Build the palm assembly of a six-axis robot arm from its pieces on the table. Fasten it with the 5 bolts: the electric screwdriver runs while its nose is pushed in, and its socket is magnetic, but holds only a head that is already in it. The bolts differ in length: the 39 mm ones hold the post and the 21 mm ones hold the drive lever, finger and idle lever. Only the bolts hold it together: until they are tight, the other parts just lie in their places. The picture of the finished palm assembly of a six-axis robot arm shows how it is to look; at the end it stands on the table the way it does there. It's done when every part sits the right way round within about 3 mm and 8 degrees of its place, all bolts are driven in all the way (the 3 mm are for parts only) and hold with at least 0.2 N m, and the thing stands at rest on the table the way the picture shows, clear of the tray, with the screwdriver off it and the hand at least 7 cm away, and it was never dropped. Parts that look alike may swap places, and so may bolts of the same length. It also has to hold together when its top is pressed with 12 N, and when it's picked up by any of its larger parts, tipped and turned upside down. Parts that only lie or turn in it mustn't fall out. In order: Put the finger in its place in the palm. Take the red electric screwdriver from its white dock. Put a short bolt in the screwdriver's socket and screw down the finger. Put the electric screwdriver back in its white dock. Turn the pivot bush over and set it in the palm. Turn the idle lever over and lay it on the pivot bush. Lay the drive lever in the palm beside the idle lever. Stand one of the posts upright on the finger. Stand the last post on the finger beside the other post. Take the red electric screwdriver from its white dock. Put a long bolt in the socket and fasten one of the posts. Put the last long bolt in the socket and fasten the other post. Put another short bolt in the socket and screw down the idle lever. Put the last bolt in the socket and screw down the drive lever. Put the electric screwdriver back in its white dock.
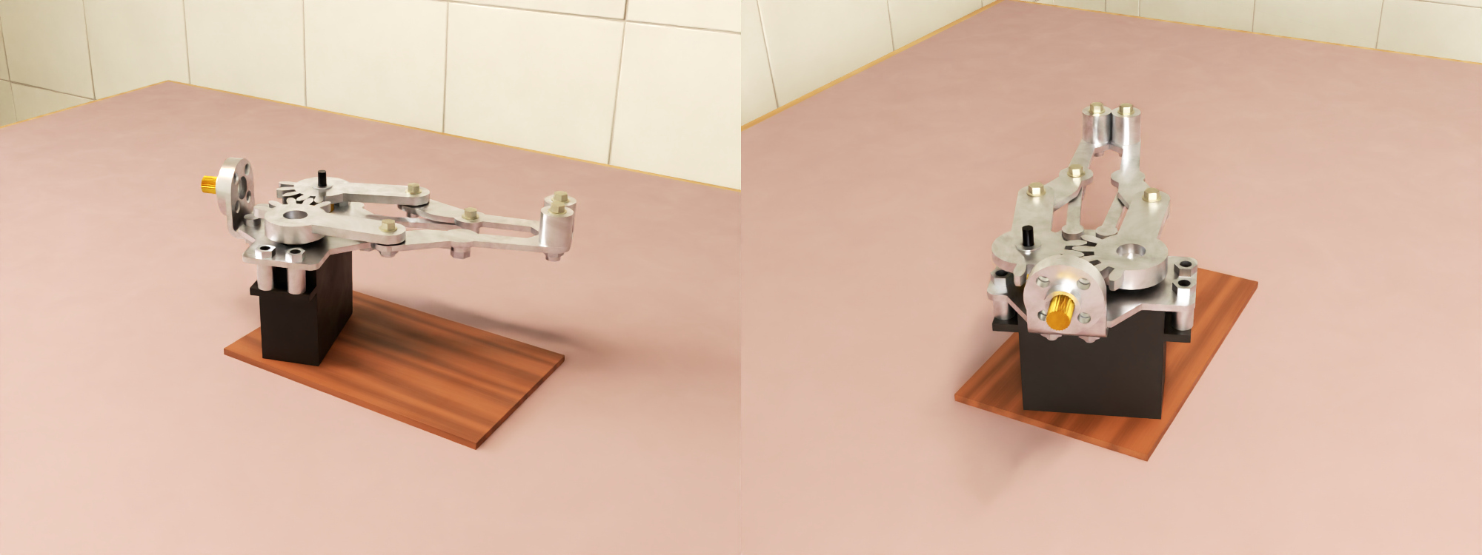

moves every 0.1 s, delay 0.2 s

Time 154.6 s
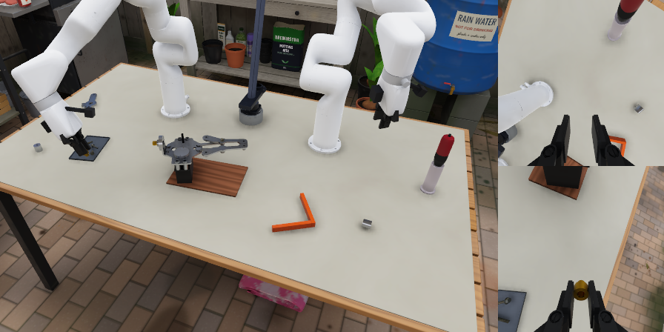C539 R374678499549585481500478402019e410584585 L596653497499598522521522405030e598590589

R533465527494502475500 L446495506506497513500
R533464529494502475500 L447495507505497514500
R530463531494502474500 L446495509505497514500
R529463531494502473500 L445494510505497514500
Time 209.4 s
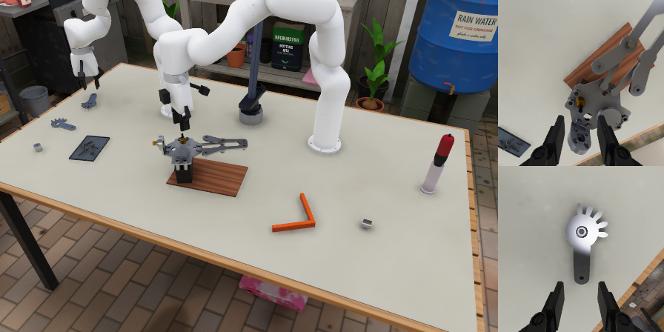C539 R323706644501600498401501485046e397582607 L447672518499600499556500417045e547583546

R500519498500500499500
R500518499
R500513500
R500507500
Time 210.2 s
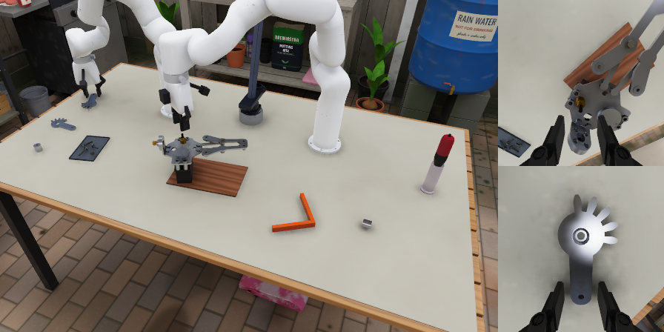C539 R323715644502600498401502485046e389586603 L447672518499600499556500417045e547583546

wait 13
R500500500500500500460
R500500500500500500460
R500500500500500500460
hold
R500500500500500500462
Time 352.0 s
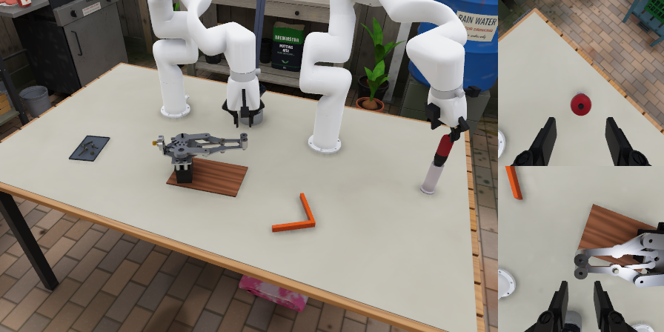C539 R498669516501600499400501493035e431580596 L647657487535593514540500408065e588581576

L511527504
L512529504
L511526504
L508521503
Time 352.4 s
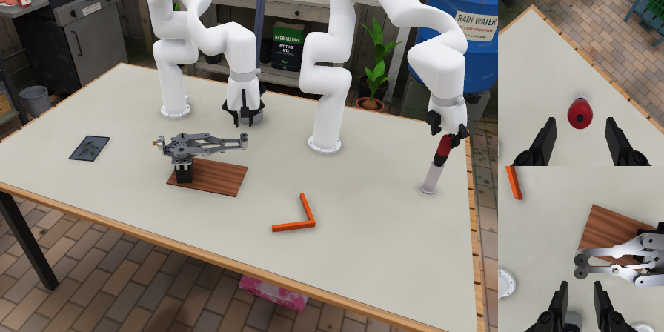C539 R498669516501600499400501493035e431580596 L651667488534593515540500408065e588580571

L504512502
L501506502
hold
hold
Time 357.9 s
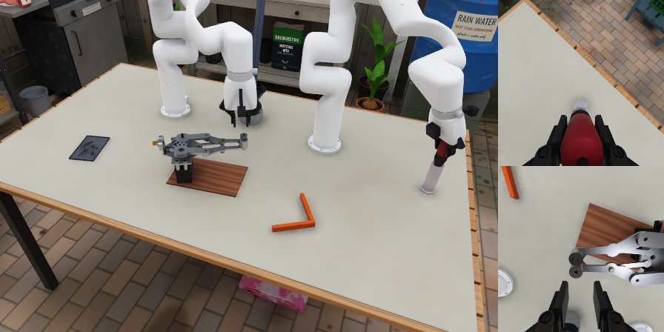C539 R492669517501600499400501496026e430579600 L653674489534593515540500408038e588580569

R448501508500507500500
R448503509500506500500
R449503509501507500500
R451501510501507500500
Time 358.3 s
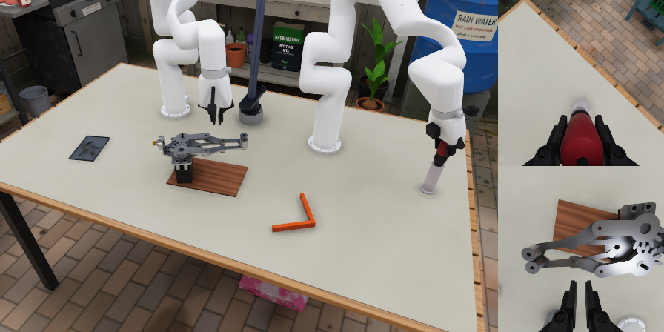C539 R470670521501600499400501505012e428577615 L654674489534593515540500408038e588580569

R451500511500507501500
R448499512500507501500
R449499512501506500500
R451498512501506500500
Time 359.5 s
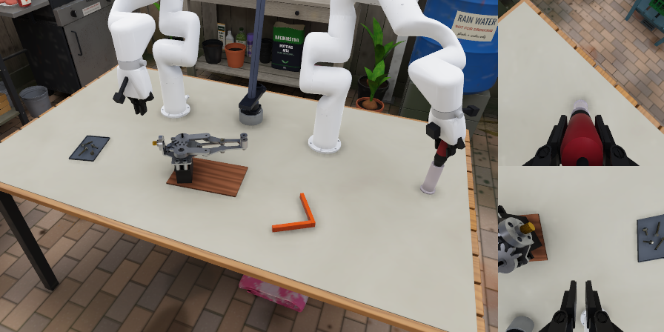C539 R405669535501600499406501535012e429581636 L654674489534593515540500408038e588580569

R453515511500507500500
R456524511501506500500
R457530511501506501500
R460532510500507501500
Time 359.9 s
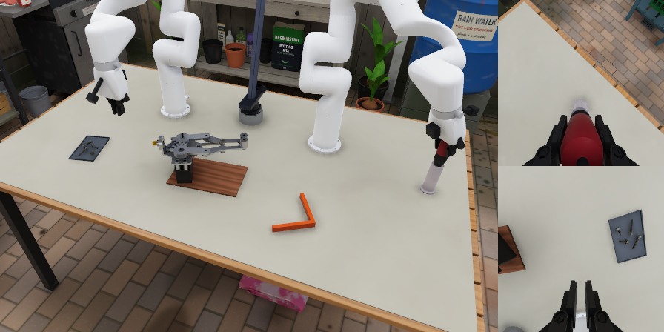C539 R384675540501600500411501545012e428579630 L654674489534593515540500408038e588580569

R458533513499507501500
R459531513499506501500
R459530512500507501500
R462530510500507501500
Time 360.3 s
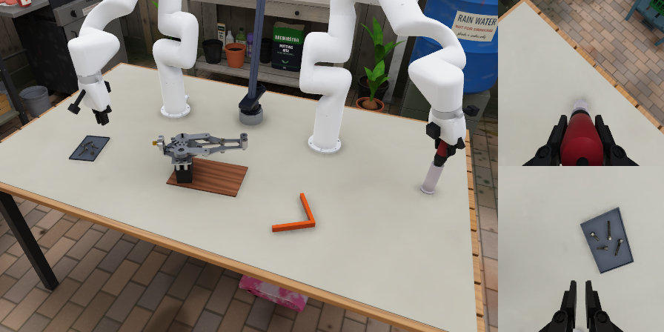C539 R366689545501600500416501554012e422577619 L654674489534593515540500408038e588580569

R463529510500506501500
R467526509500505501500
R477517505499504501500
R489509502
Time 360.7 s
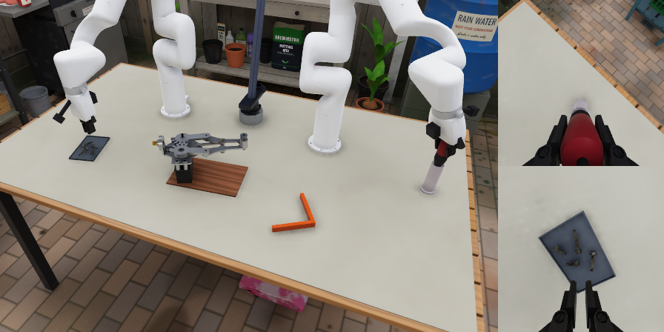C539 R350701550501600500421500561012e413578606 L654674489534593515540500408038e588580569

R496502500
hold
hold
hold
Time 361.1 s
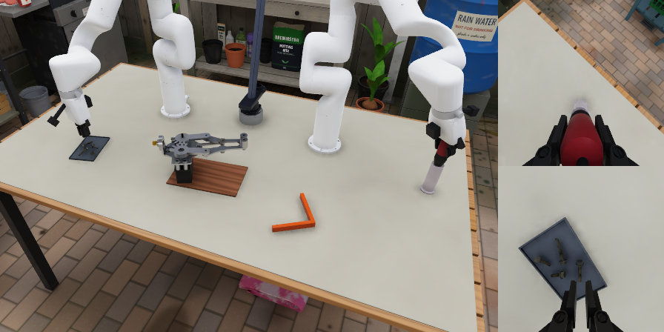C539 R347703550500600500422500563012e411578603 L653674489534593515540500408038e588580569

hold
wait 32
R500503500
R500508499
R501513499
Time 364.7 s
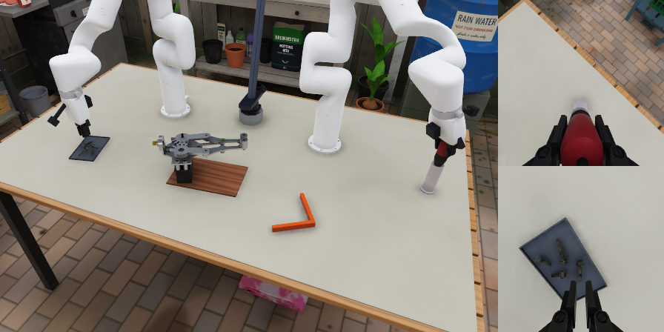C539 R347704550500600500422500562012e411579603 L653674489534593515540500408038e588580569

R500517499
R500517500
R501514500
R500510499
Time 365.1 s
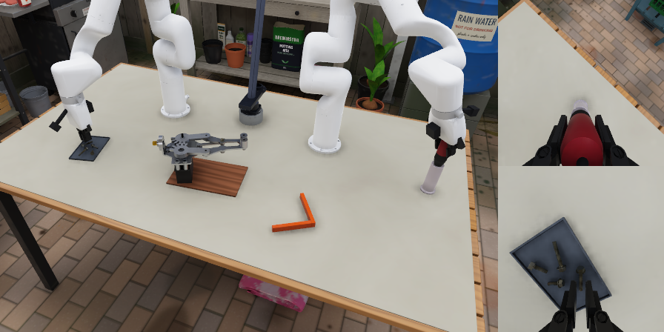C539 R347710550500600500422500562012e408580598 L653674489534593515540500408038e588580569

R501508500
R499504500
R501502500
hold
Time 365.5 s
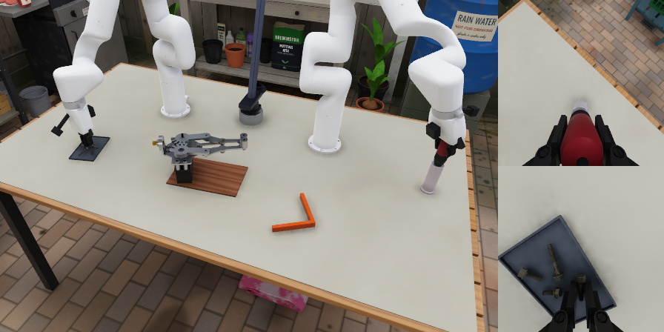C539 R347714550500600500422500562012e406581595 L653674489534593515540500408038e588580569

hold
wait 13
R500500500500500500488
hold
hold
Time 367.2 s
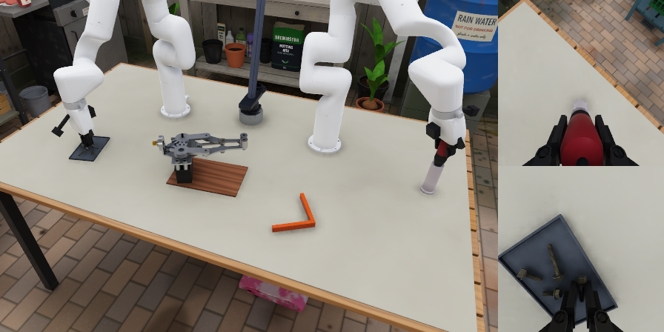C539 R348714550500600500422500562012e406581595 L653674489534593515540500408038e588580569

hold
hold
hold
hold
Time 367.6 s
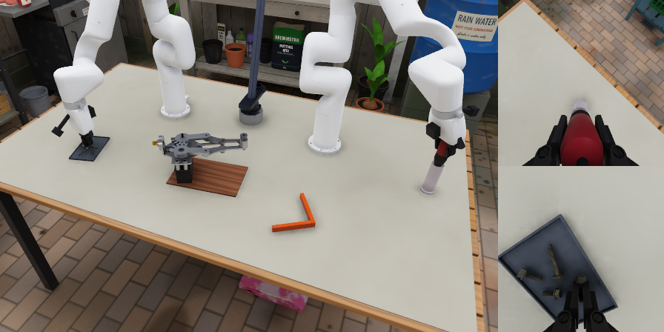C539 R348714550500600500422500562005e406581595 L653674489534593515540500408038e588580569

hold
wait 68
R500497500 L500496500
R500490500 L500487500
R501482499500499500500 L500476499
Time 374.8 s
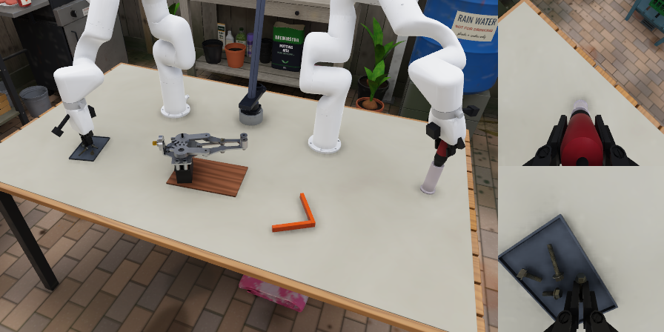C539 R348714550500600500422500562005e406581596 L653674489535593515540500408037e588580569

R504478499499497498500 L500466498
R510477498497493495500 L500462499
R521480496494487491500 L500459499
R530485494492481487500 L499462500
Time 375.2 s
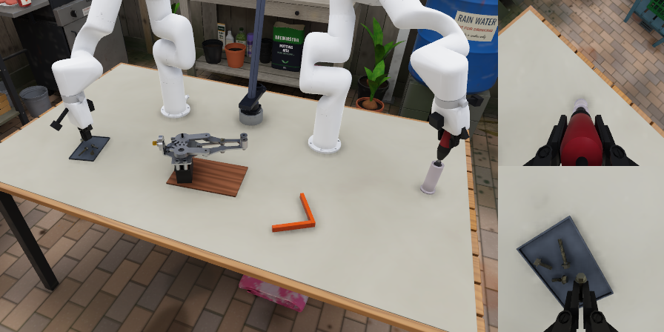C539 R350705549503600497419504558005e411578603 L653662489535593514540499408037e588581575

R535487494491478485500 L499464499
R535487494490478485500 L499470499
R535487493488479486500 L497476498500499500500
R533487493487480486500 L490481498500498500500
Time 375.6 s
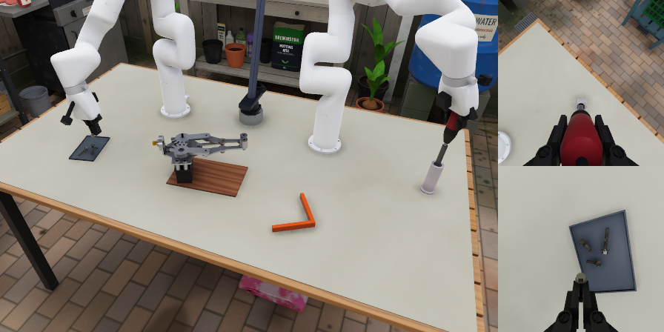C539 R364698547525596488408527529005e415577609 L653647489534593515540500408037e588582577

R534487494485480487500 L476483497499494500500
R533487495484482488500 L463482497499491501500
R533488495484482488500 L455480497499490501500
R534488495483482488500 L452480497498489502500
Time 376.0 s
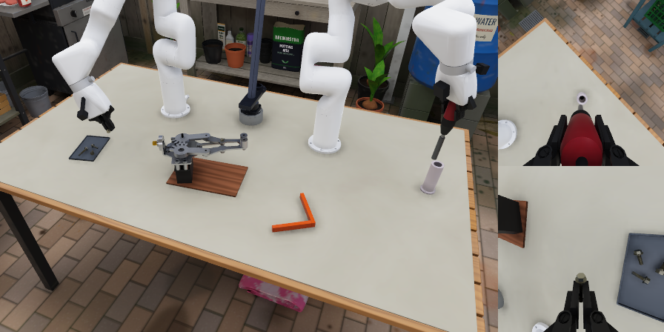C539 R379692544546586479411546494005e417577612 L643640488532593516547499412037e587582578

R534487494482483488500 L449481496498488502500
R533486494481484489500 L450483496499488502500
R533486495478485490500 L448484495499488502500
R533486496477486490500 L449485496498488502500
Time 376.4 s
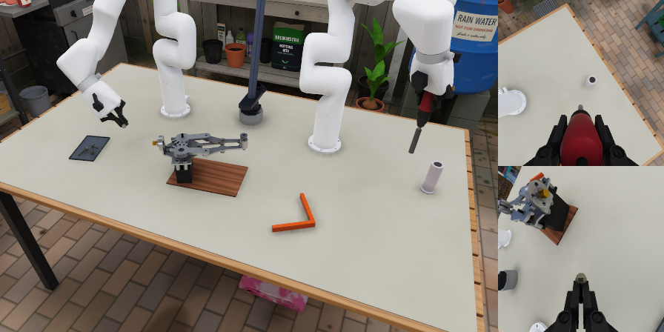C539 R393687542565571473426553459005e417577613 L622632487528594518561497421037e585582579

R533486496477486490500 L450485495498488502500
R532487496477487490500 L451485494499488502500
R531488496477490491500 L449484494499487502500
R532487496476491491500 L446482494498487502500
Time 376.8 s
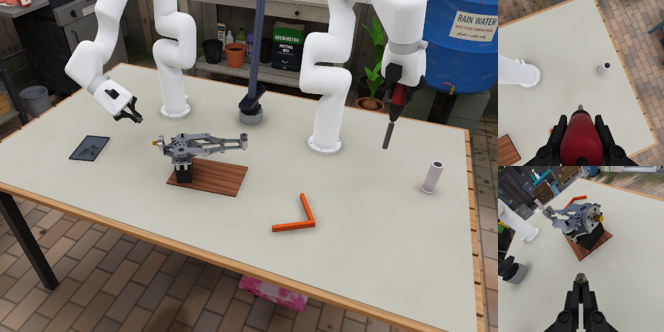C539 R407680540580550467444542429005e416577613 L601626485522595520574497433037e583581576

R532486495475492491500 L449483495498488502500
R532486495474493491500 L450484496498488502500
R531488496475494491500 L450487497499488501500
R525490497480496493500 L450491499500489501500
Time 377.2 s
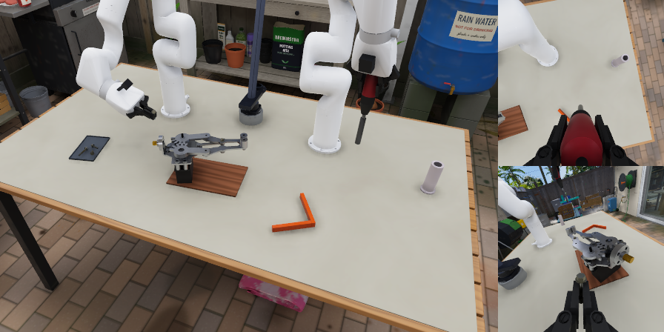C539 R422674538589526463458517411005e415577609 L578619483516597520586497448037e580579571

R516495498488498496500 L450496504500489502500
R507498498494499498500 L449498508500488502500
R503500500497499498500 L448499510500488501500
L448500510501488501500
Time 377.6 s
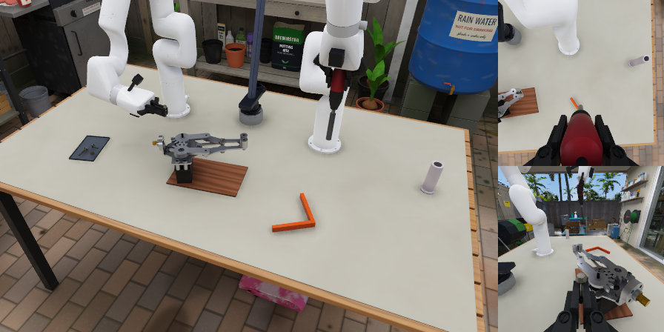C539 R429671537592511463463501407005e413578605 L556616484511597522593498464037e578578567

L447498510501488501500
L447498510500488501500
L447497511500488502500
L448498511500488502500
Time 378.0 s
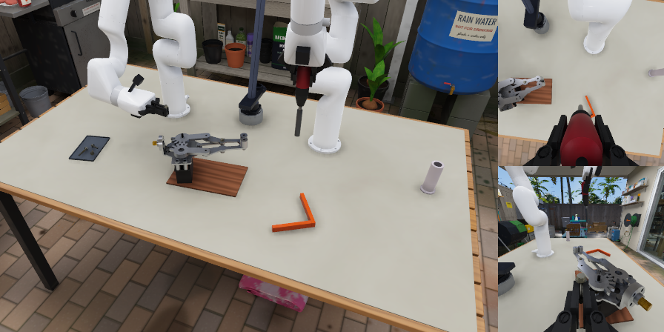C539 R429671537592510463463500407005e412578604 L533616489506597525598499481037e576578563

L450499511501488501500
L449499511500488501500
L449500510500488501500
L450501510501489502500
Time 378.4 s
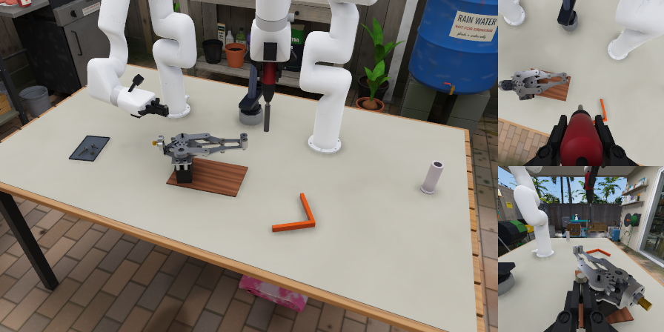C539 R429671537592510463463500407005e412578604 L510616493500597525600500500037e573577558

L451501509501489502500
L453499510501488501500
L453499512501488501500
L454499516501489501500
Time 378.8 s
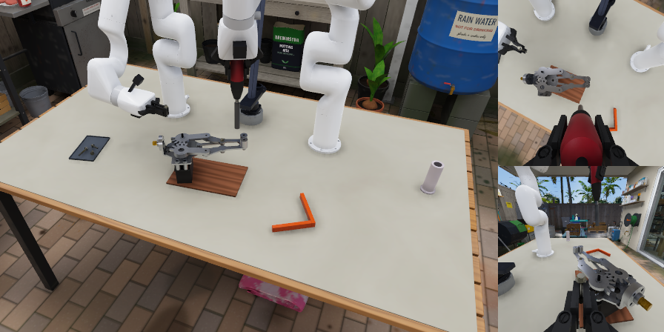C539 R429671537592510463463500407005e412578604 L488616498494596527599501517037e568577550

L454499525502489501500
L453499533503488501500
L456499533503488501500
L458499530502488501500
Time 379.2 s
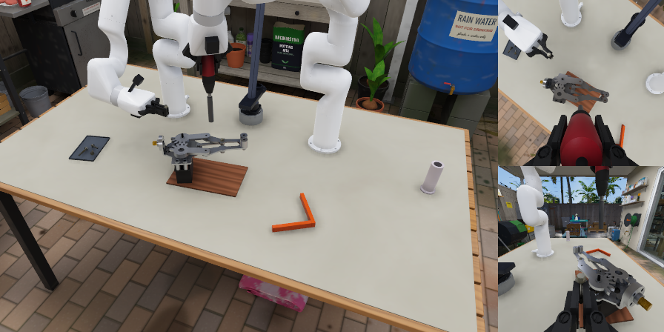C539 R429671537592510463463500407005e412578604 L468616509489595528594501534037e563578544

L457500531502488501500
L458500532502489501500
L458499532503489501500
L460498532503489501500
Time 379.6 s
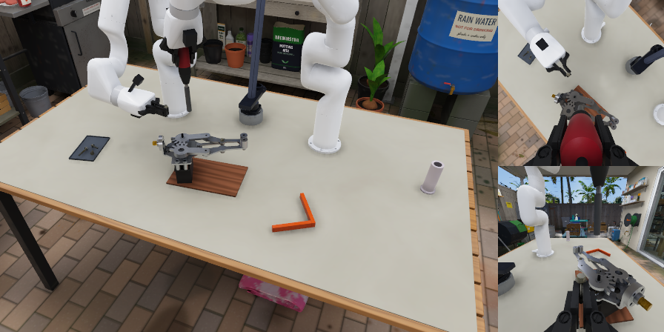C539 R429671537592510463463500407005e412578604 L449617522483594529586500550037e557580540

L462497531502489501500
L468498526502491501500
L479499515501494501500
L489500506
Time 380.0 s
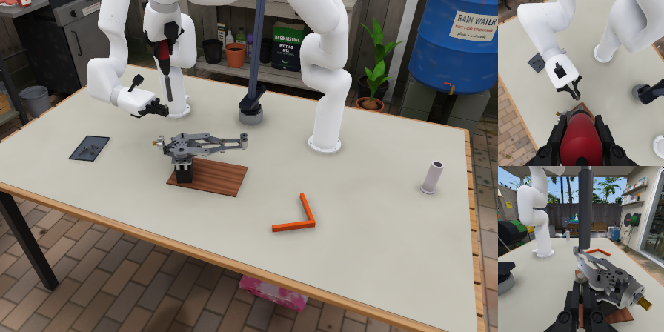C539 R429671537592510463463500407005e412578604 L433616535479593530578498563037e548584537

L496499501500499501500
hold
hold
hold
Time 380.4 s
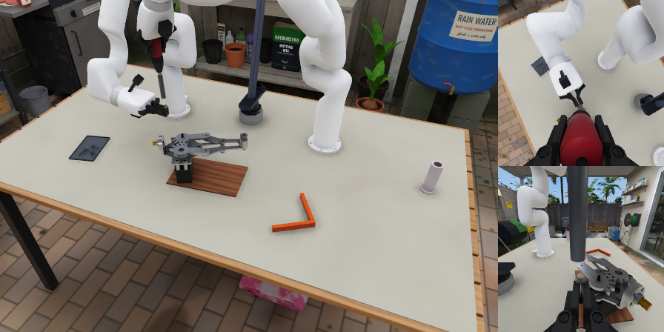C539 R429671537592510463463500407005e412578604 L430616537477593530576498565037e546585536

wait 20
L501500499
L502502499
L502504498500501500500
L501505499
L500505499500501501500
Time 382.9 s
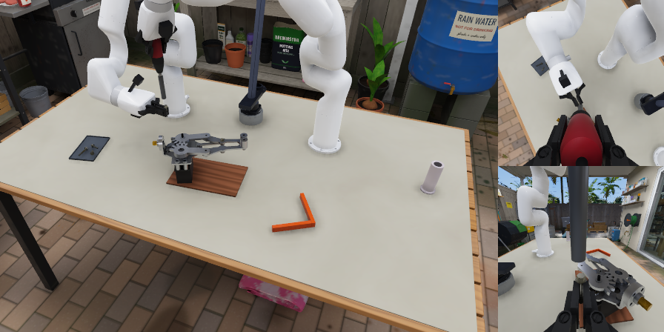C539 R429671537592510463463500407005e412578604 L431617537477593530576498565037e547585537

L500504499
L501503499
L502505500
L502504500
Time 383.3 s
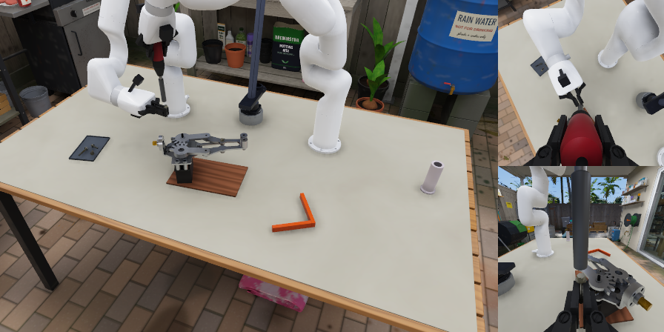C539 R429671537592510463463500407005e412578604 L431620536477593530577499564037e548584537

R500499500 L501504500
L501503500
L501503500
L500503500
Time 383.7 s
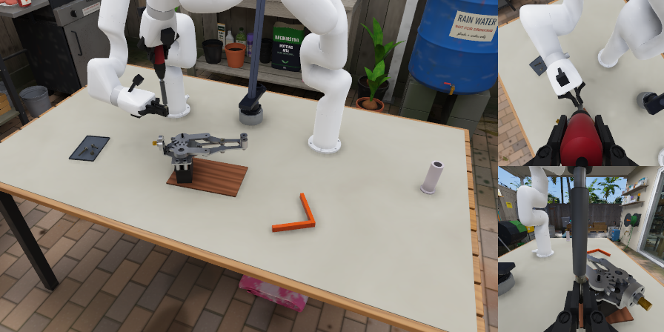C539 R429671537592510463463500407005e413578604 L431622536476593530577499564037e549583537

L500503499
L500503499
L500499500
L500498500
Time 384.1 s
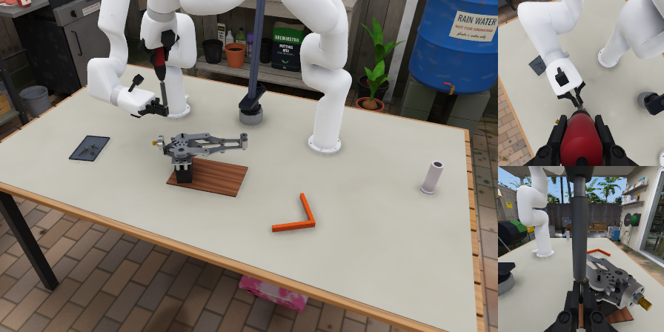C539 R429672537592510463463500407005e413578604 L431623536476592530577499564037e550583538

hold
hold
hold
hold
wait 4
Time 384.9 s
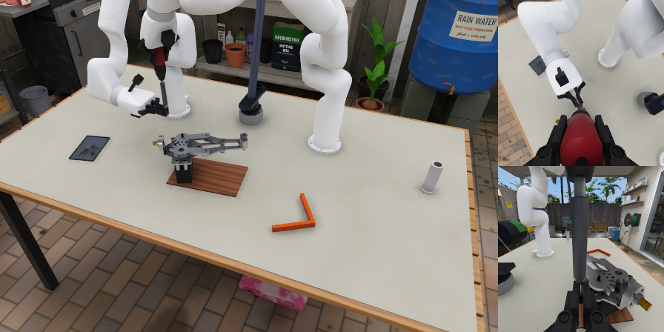C539 R429671537592510463463500407005e413578604 L431623536476593530577499564037e549583538

L500498499
L500497499
L500497498
hold
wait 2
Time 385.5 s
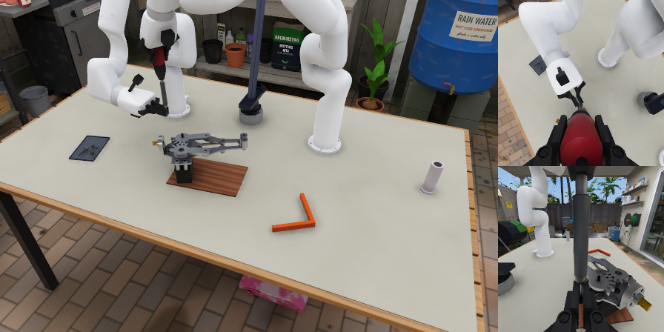C539 R429671537592510463463500407005e413578604 L431622536477593530577499564037e549584537

L500500500
L500501500
L500502499
L500502499
L500503499
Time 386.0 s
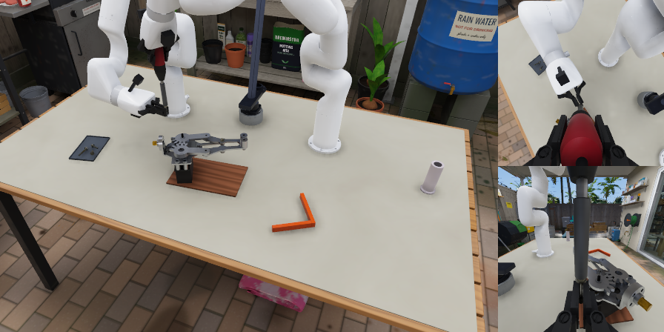C539 R429671537592510463463500407005e413578604 L431623536477593530577499564037e549584537

L500499500
hold
hold
hold
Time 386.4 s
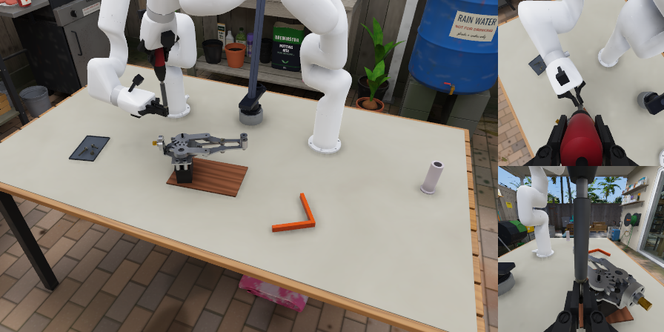C539 R429671537592510463463500407005e413578604 L431623536477592530577499564037e549584537

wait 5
L500499499
L500500499
L500502499
L500503500499500500500
R500499500 L500505500
L500506500
L501506499
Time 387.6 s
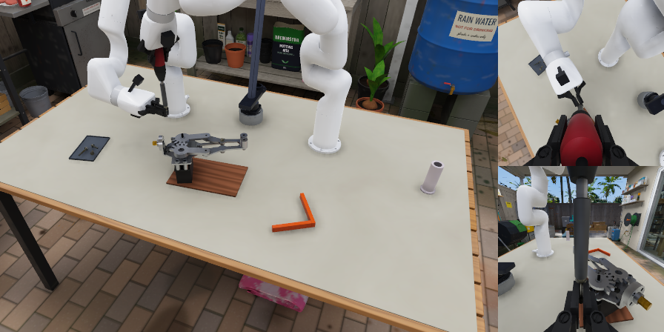C539 R429672537592511463463500407005e413578604 L431623536477593530577499564037e549583537

hold
L500503500
hold
hold
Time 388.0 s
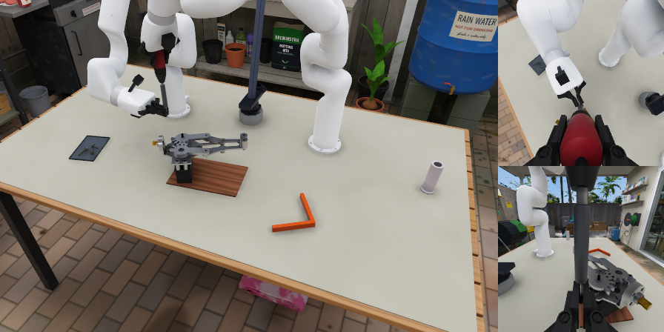C539 R429672537592510463463500407004e412578604 L431624536476592530577499564037e550583538

hold
hold
hold
hold
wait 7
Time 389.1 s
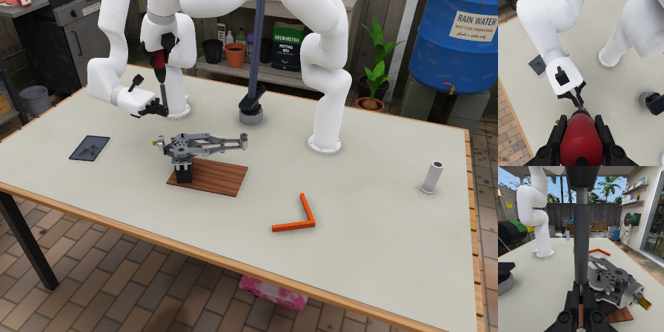C539 R429671537592510463463500407004e413578604 L431625536476592530577499564037e550583538

L501502499
L500500499
R500500500500500500514 L500498499
R500500500500500500512
L501498500
R499500501
R495500503 L500496501
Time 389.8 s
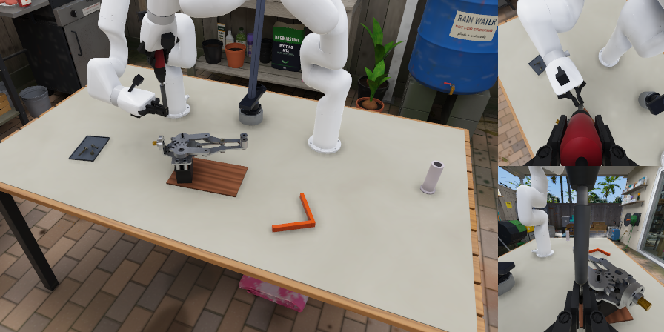C539 R429671537592510463463500407012e413578604 L431625535477593530577499564037e549583537

R487499507
R480498510 L500497500
R476498511 L500495500
R478499509 L500494500
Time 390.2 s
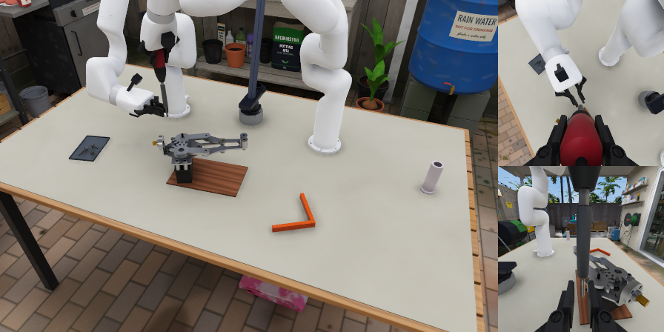C539 R425671539592510463463500407018e411578604 L431624535477593529577499564037e549583537

R483498505 L501495500
R491498502
R496499500 L500497500
hold
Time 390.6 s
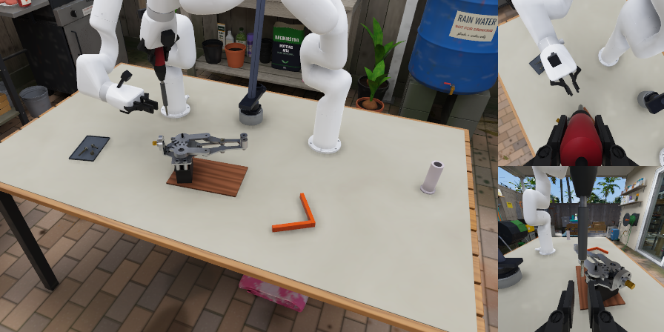C539 R417670542592511463463500407018e409579603 L432622535477593529577499564037e549583537

R500500500
hold
hold
hold
hold
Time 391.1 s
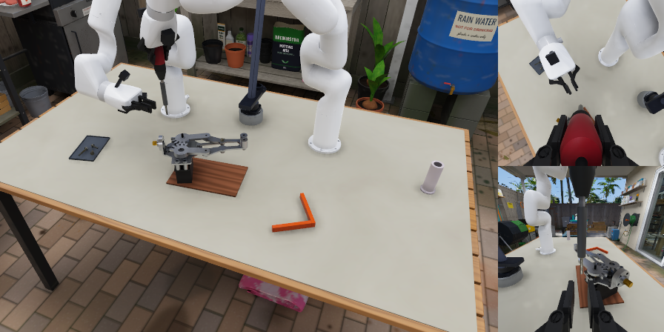C539 R417670542592510463463500407018e409579602 L431622535477593529577499564037e549583537

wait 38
R498501500503501500497 L505499498
R495502500509502499500 L516500494
R492504499516503498500 L528499489
R489505498522504498500 L539497484
R487506499526505498500 L547497481
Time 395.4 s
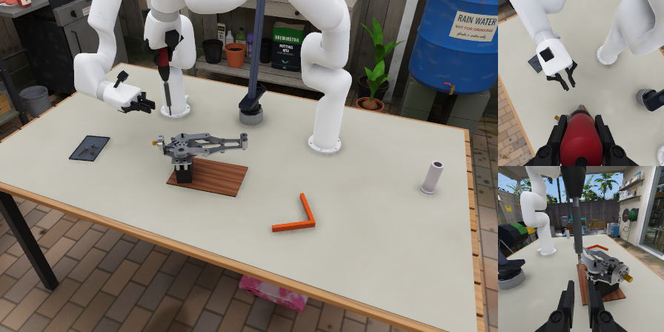C539 R415671542592514462461513409015e409579603 L438622533476593529577499564037e555581541

R487506499527505498500 L552498478
R488506499526505498500 L552500479500501499500
R487506498526507498500 L551501479
R487506498526508498500 L550501480
